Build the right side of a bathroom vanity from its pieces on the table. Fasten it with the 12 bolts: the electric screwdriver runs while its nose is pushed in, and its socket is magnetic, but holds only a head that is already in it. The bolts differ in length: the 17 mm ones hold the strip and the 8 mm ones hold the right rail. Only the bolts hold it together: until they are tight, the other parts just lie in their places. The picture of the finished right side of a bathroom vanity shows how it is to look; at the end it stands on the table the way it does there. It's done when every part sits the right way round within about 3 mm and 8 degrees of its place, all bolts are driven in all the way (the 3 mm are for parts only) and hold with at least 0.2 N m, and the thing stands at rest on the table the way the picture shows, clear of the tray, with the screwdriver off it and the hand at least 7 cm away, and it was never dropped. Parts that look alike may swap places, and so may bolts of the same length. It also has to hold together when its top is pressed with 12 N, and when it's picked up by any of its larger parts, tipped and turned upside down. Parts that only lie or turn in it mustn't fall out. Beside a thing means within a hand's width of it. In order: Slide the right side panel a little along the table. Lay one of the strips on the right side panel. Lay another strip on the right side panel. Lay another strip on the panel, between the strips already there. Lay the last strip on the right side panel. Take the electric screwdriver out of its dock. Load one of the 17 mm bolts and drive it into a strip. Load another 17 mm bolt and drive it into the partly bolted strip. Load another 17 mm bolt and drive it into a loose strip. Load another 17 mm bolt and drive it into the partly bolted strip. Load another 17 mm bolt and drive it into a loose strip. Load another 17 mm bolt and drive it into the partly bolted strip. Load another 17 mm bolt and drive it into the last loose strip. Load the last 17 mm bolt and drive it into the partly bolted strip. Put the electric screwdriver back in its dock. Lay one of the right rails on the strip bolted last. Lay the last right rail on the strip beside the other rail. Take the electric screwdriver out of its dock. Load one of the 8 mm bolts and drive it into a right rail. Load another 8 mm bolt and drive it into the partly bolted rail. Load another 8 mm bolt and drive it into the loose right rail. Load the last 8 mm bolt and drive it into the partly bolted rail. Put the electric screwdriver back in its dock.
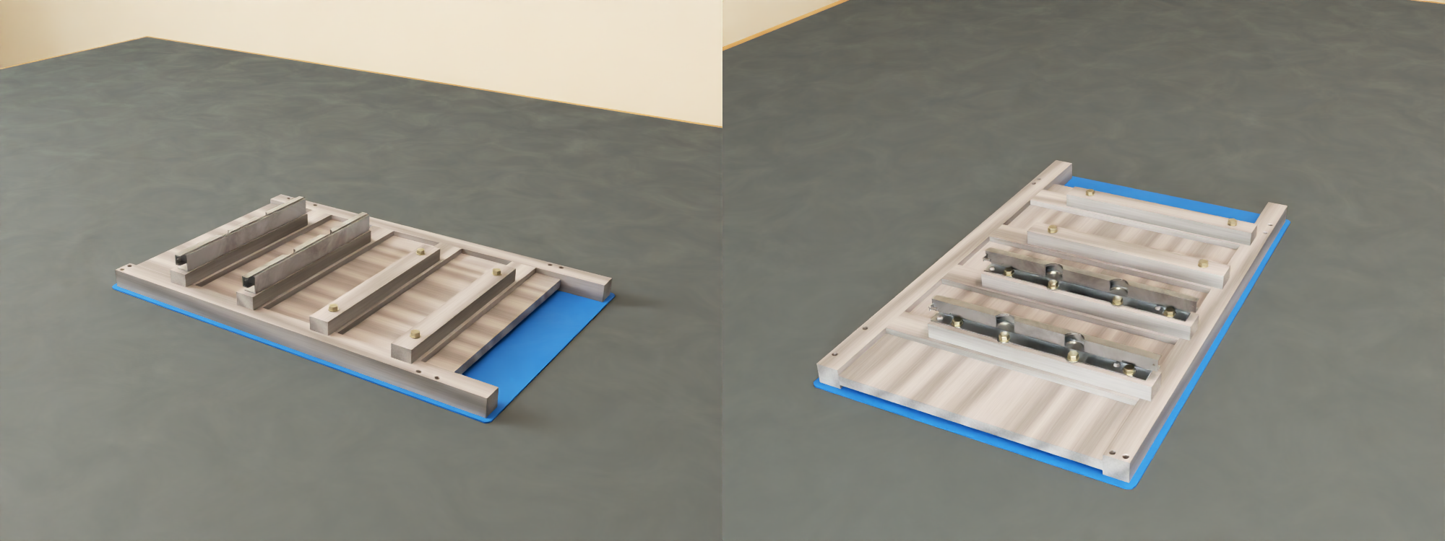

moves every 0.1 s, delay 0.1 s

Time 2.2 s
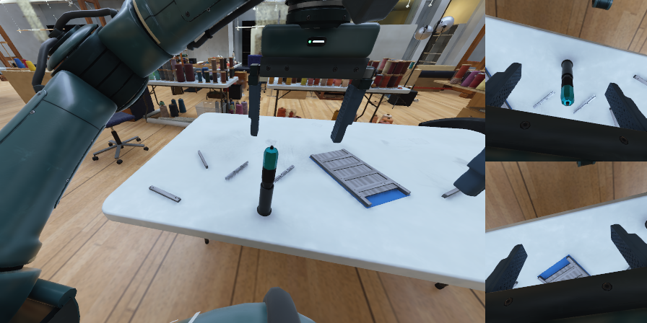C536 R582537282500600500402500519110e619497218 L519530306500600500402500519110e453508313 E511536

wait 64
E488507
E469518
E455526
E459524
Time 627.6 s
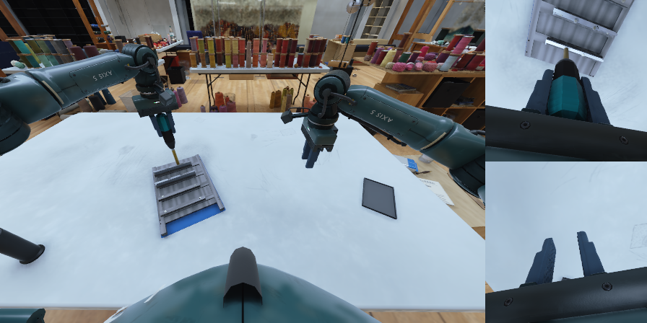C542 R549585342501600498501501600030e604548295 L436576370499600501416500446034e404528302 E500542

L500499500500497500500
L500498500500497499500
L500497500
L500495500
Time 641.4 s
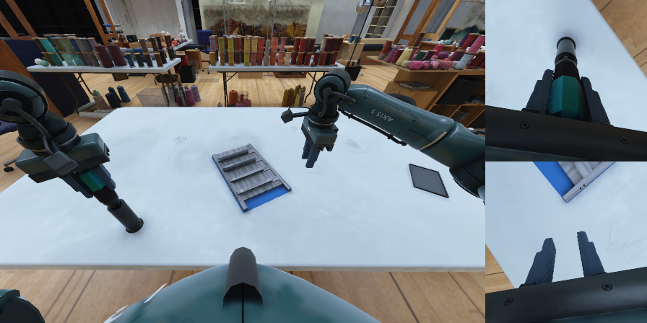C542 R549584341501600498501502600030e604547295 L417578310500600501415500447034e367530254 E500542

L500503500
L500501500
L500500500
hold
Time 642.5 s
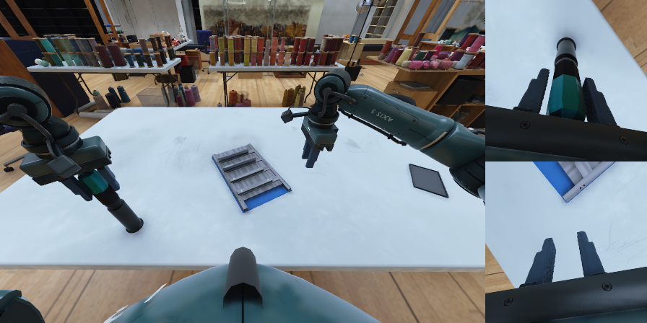C542 R549584341501600498501502600030e604547295 L417579310500600501415500447049e367531254 E500542

L500499500
L500495500
L500489500
L500476500
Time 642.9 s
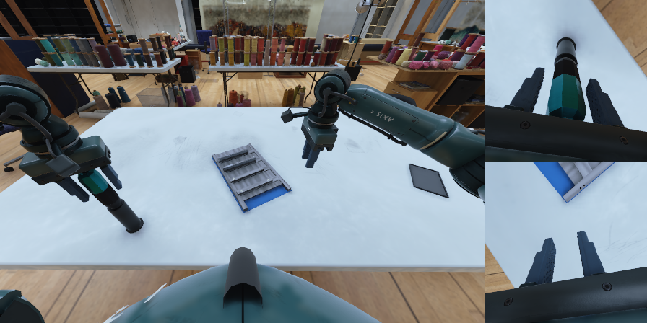C542 R549584341501600498501502600030e604547295 L417579310500600501415500447056e367531254 E500542

L500465501e502487503
L500459500
L500459500
L500465499
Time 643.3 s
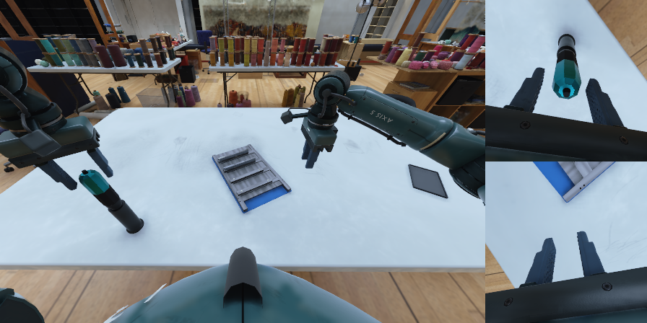C542 R549585341501600498501502600030e604548295 L417566310500600501415500447056e368527255 E500542

L500474500
L500486500
hold
hold
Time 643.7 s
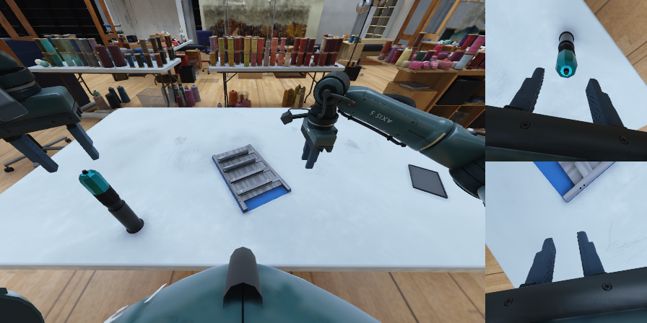C542 R549585341501600498501502600030e604548295 L417555310500600501415500447056e369523256 E500542

hold
hold
hold
hold
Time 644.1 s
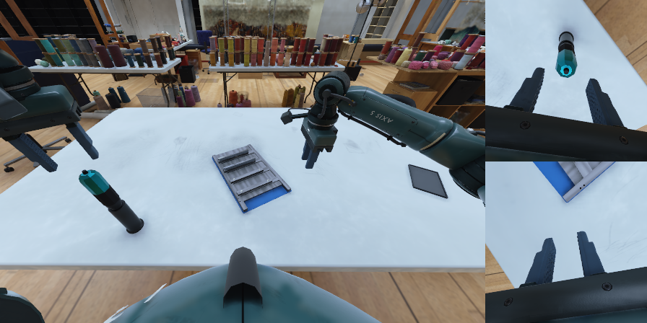C542 R549585341501600498501502600030e604548295 L417555310500600501415500447056e369523257 E500542

hold
hold
hold
hold
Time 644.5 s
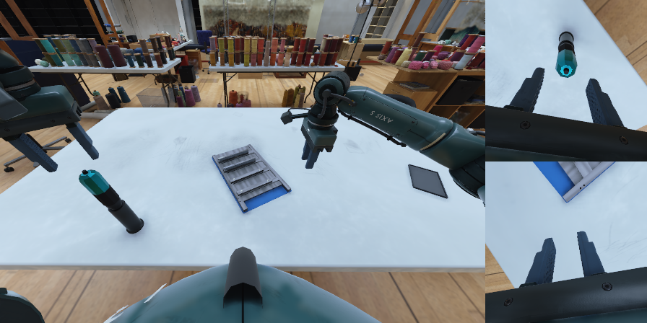C542 R549585341501600498501502600030e604548295 L417555310500600501415500447056e369523257 E500542

done
